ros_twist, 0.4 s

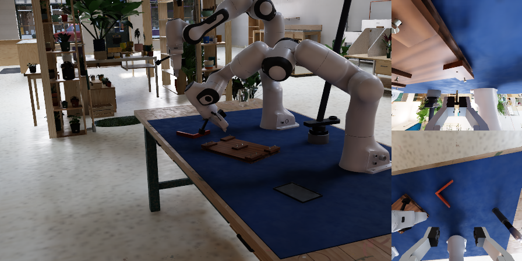R 591 -454 330, 0 0 -100, -17 -99 0, 50. L 439 -171 80, -60 0 -80, 0 -100 0, 6. Camera 1180 1678 610, -30 -92 -26, -95 32 -3

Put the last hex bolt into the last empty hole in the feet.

right_twist: {linear: {x: 0.000, y: 0.001, z: 0.000}, angular: {x: 0.00, y: 0.00, z: 0.00}}
right_gripper: {position: 0.050}
left_twist: {linear: {x: 0.000, y: 0.001, z: -0.013}, angular: {x: 0.00, y: 0.00, z: 0.00}}
left_gripper: {position: 0.000}
